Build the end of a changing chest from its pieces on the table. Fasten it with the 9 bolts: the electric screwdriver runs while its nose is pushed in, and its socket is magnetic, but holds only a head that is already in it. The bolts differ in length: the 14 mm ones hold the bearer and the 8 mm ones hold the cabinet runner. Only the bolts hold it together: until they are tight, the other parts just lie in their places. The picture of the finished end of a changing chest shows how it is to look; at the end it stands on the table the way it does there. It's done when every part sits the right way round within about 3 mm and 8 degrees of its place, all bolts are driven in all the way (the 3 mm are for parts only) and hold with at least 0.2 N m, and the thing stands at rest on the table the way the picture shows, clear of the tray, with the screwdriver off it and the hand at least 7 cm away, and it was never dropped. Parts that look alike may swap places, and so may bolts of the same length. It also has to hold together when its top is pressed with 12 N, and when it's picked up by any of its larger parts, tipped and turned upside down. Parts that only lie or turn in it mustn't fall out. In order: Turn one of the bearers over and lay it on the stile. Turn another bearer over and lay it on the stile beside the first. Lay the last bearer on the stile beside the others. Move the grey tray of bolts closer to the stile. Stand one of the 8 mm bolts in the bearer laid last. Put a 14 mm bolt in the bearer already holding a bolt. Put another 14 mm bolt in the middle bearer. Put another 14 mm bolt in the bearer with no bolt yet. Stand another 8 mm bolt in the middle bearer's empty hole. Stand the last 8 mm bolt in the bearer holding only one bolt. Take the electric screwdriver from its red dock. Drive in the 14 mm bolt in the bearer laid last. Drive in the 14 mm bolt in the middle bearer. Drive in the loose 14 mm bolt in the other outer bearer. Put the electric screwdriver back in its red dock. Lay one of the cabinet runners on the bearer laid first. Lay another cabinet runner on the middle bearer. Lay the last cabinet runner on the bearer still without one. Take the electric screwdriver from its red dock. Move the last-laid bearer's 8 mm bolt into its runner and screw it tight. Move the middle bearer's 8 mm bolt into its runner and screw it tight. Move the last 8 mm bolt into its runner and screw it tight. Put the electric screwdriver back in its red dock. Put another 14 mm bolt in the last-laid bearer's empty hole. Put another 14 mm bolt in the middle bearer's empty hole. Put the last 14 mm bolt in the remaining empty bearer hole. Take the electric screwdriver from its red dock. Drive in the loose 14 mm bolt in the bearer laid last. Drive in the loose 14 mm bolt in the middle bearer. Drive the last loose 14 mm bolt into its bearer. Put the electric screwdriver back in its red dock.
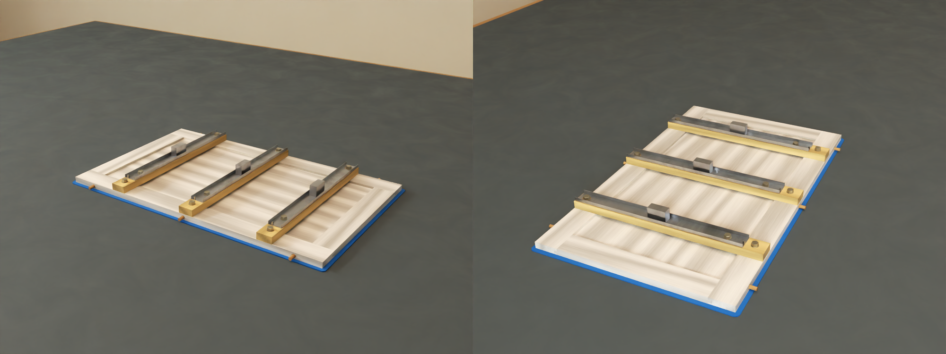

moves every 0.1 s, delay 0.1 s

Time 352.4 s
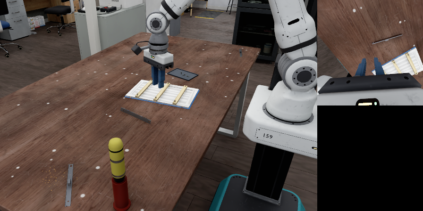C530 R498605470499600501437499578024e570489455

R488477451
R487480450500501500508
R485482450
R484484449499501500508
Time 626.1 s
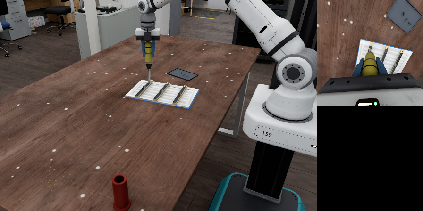C530 R487609558501600497600499495034e553518502

hold
hold
hold
hold
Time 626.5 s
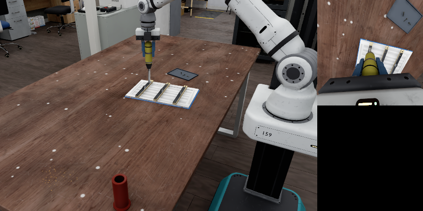C530 R487609558501600497600499495034e553518502

hold
hold
hold
hold
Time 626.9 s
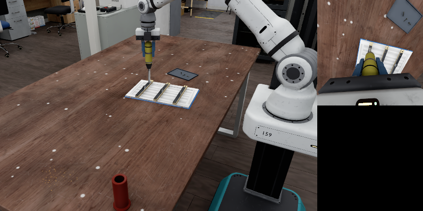C530 R487609558501600497600499495034e553518502

hold
hold
hold
hold
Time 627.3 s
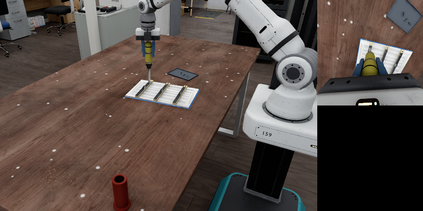C530 R487609558501600497600499495034e553518502

R500503501
R500495500
R500486500
R501487499
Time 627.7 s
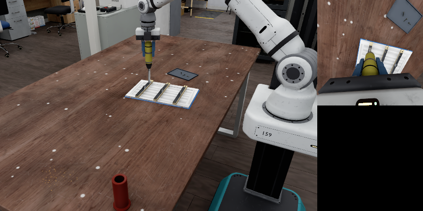C530 R487608559501600497600499495034e553518502

hold
hold
R499499501
hold
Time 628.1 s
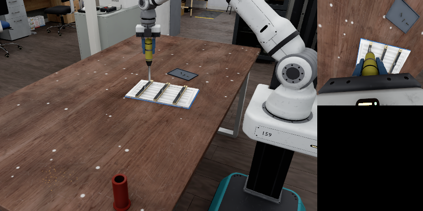C530 R488605558501600497600499495034e554517501

R500498500
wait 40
R503497499
R510494499
R520492498
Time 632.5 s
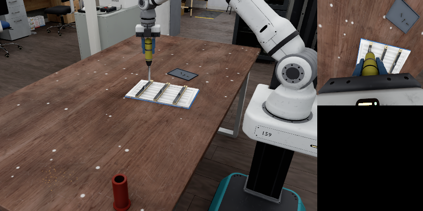C530 R488605558501600497600499495034e554516501

R535494496
R544499493501500500500
R542501493
R533503495
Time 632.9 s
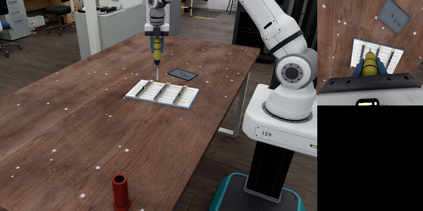C530 R500604557500600498600500495034e562508499

R521505497
R514506499
R506503499
hold
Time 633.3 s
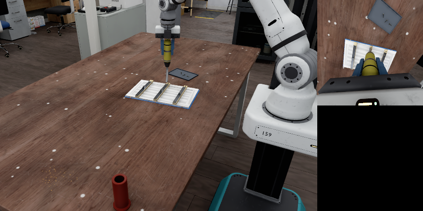C530 R510606556500600499600499495034e567503497

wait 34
R501499500
R501500500
R501500500
hold
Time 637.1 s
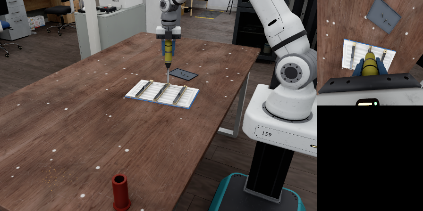C530 R511607555501600498600499495034e567503497

R500500500
hold
hold
R500499500
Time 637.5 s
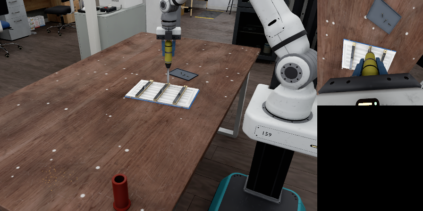C530 R511607556501600498600499495034e567504497

R500500499
R500501499
R500501500
R500501500
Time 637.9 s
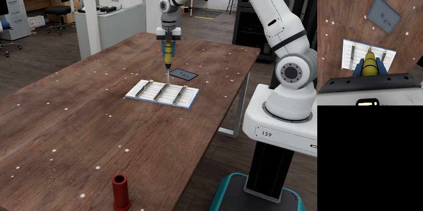C530 R511608555501600498600499495034e567504497

R500501500
R501502500
R500502500
R500503500
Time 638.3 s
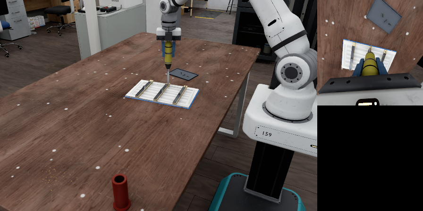C530 R511608555501600498600499495034e567504498

hold
hold
hold
hold
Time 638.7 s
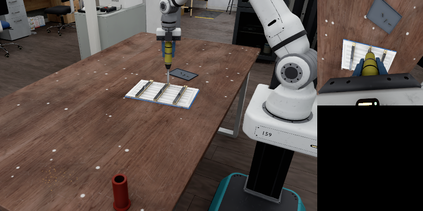C530 R511608555501600498600499495034e567504498

hold
hold
R499501500
R500500500
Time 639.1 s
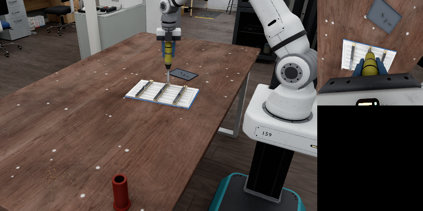C530 R511608555501600498600499495034e567504498

R500500501
R501500501
R500500500
R500500500
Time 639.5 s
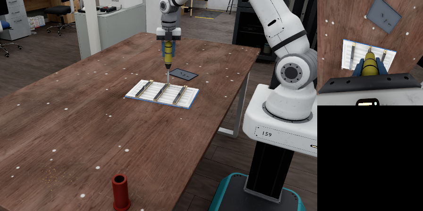C530 R511608556501600498600499495034e567504498

hold
hold
hold
hold
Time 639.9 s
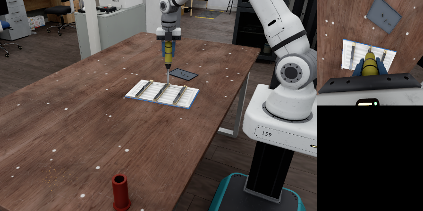C530 R511608556501600498600499495034e567504498

hold
hold
hold
hold
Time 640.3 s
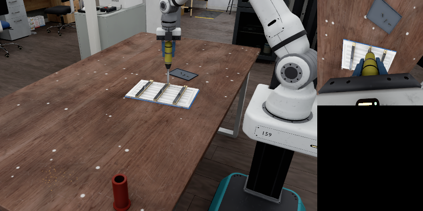C530 R511608556501600498600499495034e567504498

hold
R500499500
hold
hold
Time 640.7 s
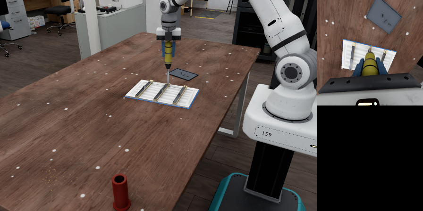C530 R511608556501600498600499495034e567504498

hold
hold
hold
R500500500
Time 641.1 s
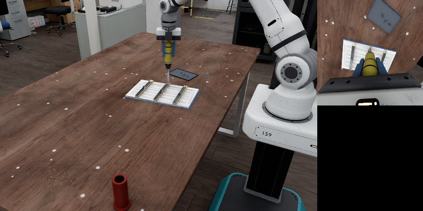C530 R511608556501600498600499495034e567504498

R500499500
hold
hold
hold
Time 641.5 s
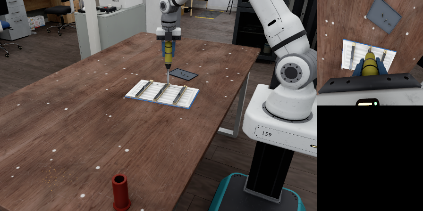C530 R511608556501600498600499495034e567504498

hold
hold
hold
hold
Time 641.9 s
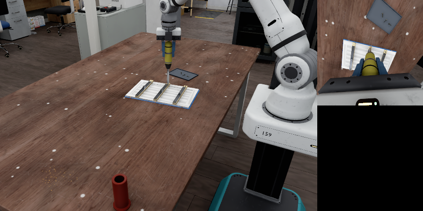C530 R511608556501600498600499495034e567504498

hold
hold
hold
hold
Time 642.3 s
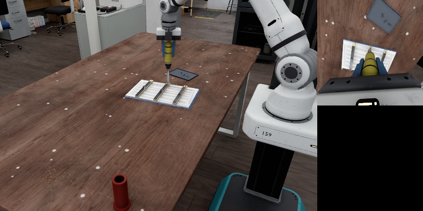C530 R511608556501600498600499495034e567504498

hold
R500498501
R500497501
R500496500
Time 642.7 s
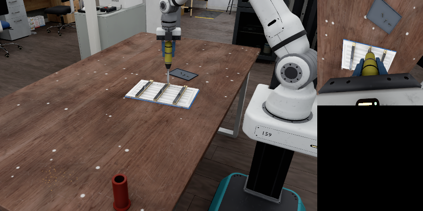C530 R511608556501600498600499495034e567504498

R500496500
R501495500
R501495500
R501494500
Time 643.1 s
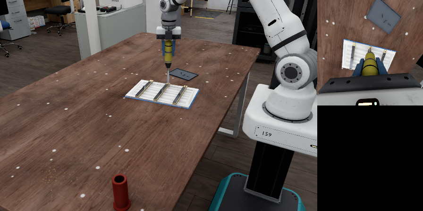C530 R511607556501600498600499495034e567504497

R500494499
R499494498
R499495495
R498496493
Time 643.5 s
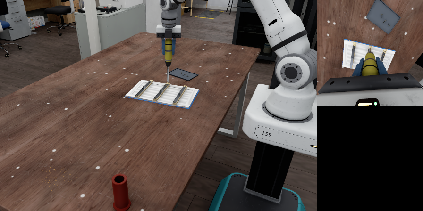C530 R511605555501600498600499495034e568503497

R497497490
R495498489
R496500489
R497500492
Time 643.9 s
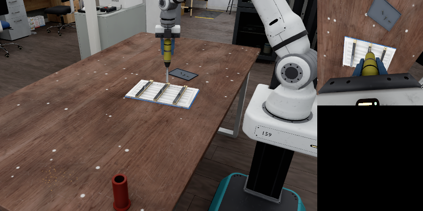C530 R510604551501600499600499495034e568502495

R498500495
hold
hold
hold
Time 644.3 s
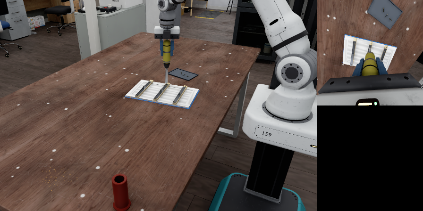C530 R509605550501600498600499495034e567501494

hold
hold
hold
hold
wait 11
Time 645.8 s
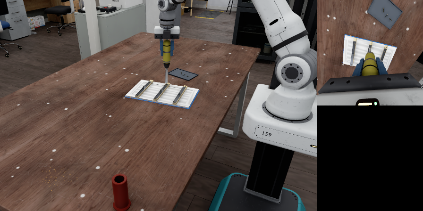C530 R509605550501600498600499495034e567501494

hold
hold
hold
hold
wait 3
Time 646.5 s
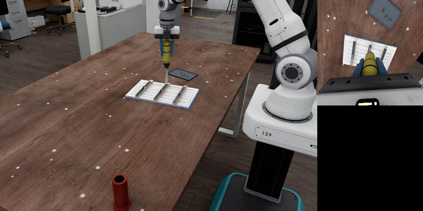C530 R509605550501600498600499495034e567501494

hold
R500499500
R500500500
R499501501
R499501501
R500501501
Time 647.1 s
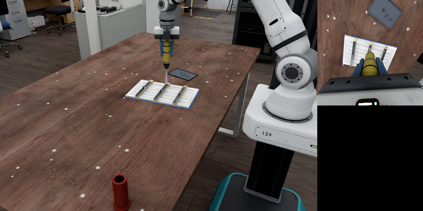C530 R509605550501600498600499495034e567501494

R500501500
R500501500
R500501499
hold
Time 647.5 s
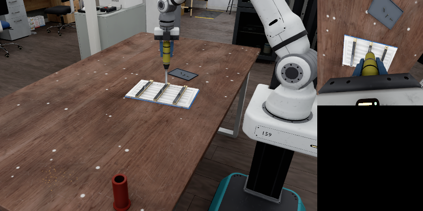C530 R509606550501600498600499495034e567502494

R501500500
R500501500
hold
R500501500
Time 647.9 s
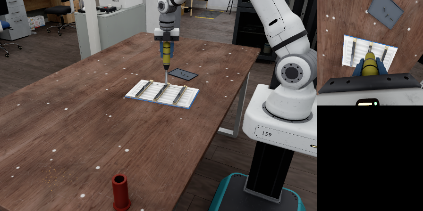C530 R509607550501600498600499495034e567502495

R500499500
hold
hold
hold
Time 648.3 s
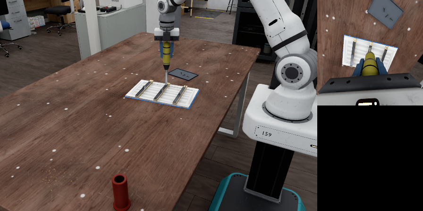C530 R509607550501600498600499495034e566502495

hold
hold
hold
hold
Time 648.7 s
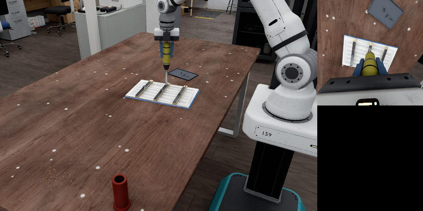C530 R509607550501600498600499495034e566502495

hold
hold
hold
hold
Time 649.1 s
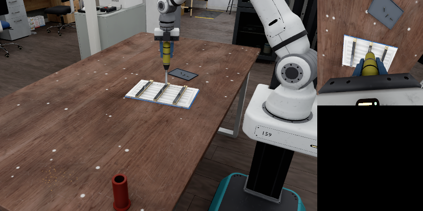C530 R509607550501600498600499495034e566502495

hold
hold
hold
hold
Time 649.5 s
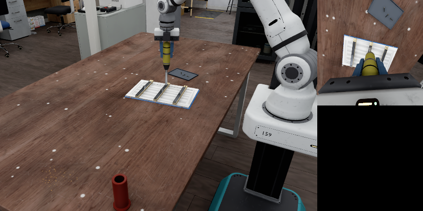C530 R509607550501600498600499495034e566502495

hold
hold
hold
hold
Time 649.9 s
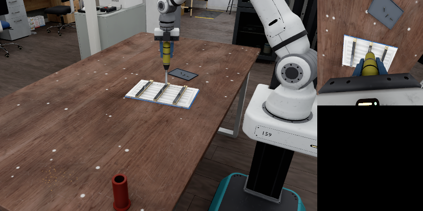C530 R509607550501600498600499495034e566502495

R501499498
R501500498
R502500500
R501500503
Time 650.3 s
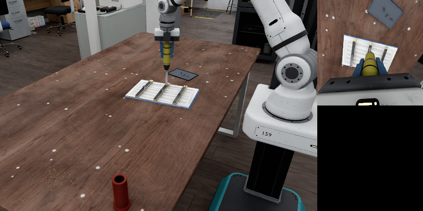C530 R509607550501600499600499495034e567502494

R499501503
R497501502
R498501499
R500500497
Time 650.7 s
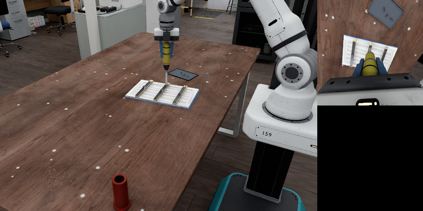C530 R509607550501600497600498495034e566503495

R502500499
R503500501
R501500504
R498500503
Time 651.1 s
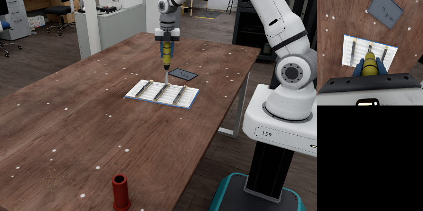C530 R509607550500600498600500495034e567502495

R498500501
R499501499
R501500499
hold
